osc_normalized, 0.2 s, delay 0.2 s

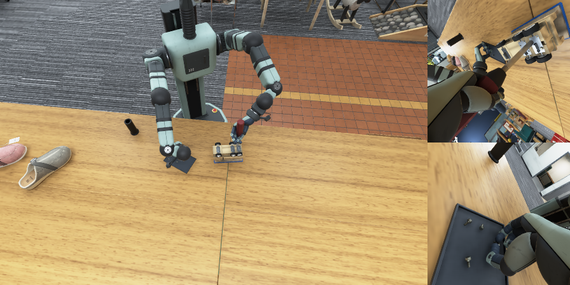R 487 -269 0, -3 0 -100, -99 -10 3, 0, tips 14 30 90, 15 48 91, 5 36 62, -9 33 55. L 652 2 203, 79 -46 -42, 61 69 39, 0, tips 15 -53 99, 18 -66 106, 4 -33 102, -10 -49 102. Base. Camera 1013 -270 983, -45 18 -87, 40 92 -1

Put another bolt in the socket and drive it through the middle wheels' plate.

[0.000, 0.000, 0.000, 0.000, 0.000, 0.000, 1.00, 0.000, 0.008, -0.004, 0.007, -0.012, -0.004, 0.000, 0.000, 0.000, 0.000, 0.000, 0.000, 0.000, 0.000, 0.000, 0.000, 0.000, 0.000, 1.00, 0.000, 0.000, 0.000, 0.000, 0.000, 0.000, 0.000, 0.000, 0.000, 0.000, 0.000, 0.000, 0.000, 0.000, 0.000]
